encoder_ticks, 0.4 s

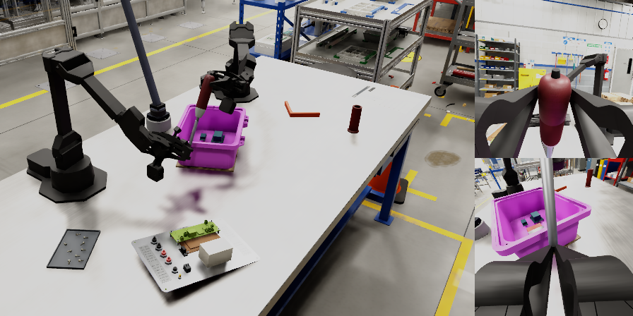R joints 11 2 130 75 64 58, 348 -234 132, 0 88 -47, 100 -3 -5, 1. L joints 53 36 65 117 48 64, 357 -140 321, -9 -98 20, -100 10 0, 35. Camera 1162 -1195 852, -47 72 -52, 83 56 3
2174,2066,3525,2896,2777,2713,1,2645,2455,2788,3374,2597,2776,35

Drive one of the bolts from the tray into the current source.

2175,2065,3525,2896,2776,2713,0,2645,2455,2788,3374,2597,2776,25
